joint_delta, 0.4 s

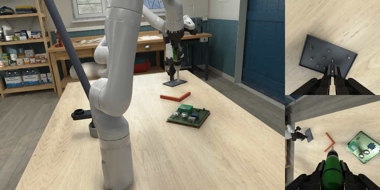R joints 31 18 -22 95 -3 41 -48, 387 110 1058, 17 44 -88, 4 -90 -44, 37. L joints -58 54 -49 95 49 55 31, 489 575 807, 0 0 -100, -65 -76 0, 6. Camera 71 -945 1265, 12 93 -34, 99 -16 -7

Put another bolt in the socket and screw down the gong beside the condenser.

R499499499500499500501491 L503508506503508491501502
